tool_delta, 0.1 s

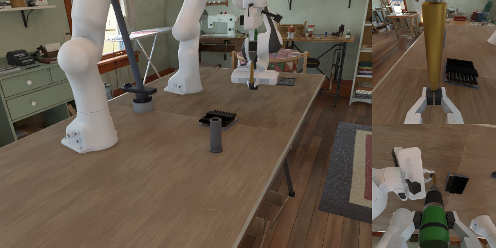R 263 161 1239, 0 100 0, -39 0 -92, 35. L 266 365 1250, -34 23 -91, -94 0 35, 3. Camera 1251, -2 39 92, 100 6 0

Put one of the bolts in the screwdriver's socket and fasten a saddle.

R500500500500500495490 L500500500500500500497
